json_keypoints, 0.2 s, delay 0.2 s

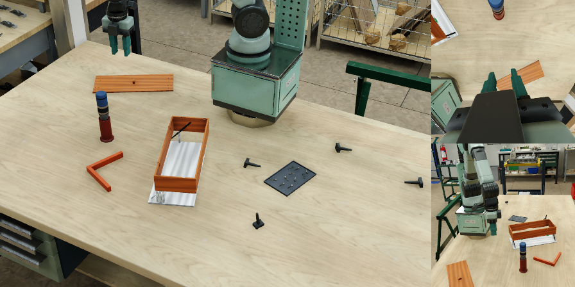R 234 -397 267, 0 0 -100, 19 -98 0, 34. Camera 1664 733 1239, -70 -38 -61, -47 88 0
{"arm": {"points": [233.4, -396.6, 387.0, 228.9, -370.1, 266.9, 239.2, -423.3, 267.0]}}

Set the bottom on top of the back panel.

{"arm": {"points": [164.4, -435.3, 330.6, 156.5, -409.8, 210.5, 172.8, -461.4, 210.7]}}
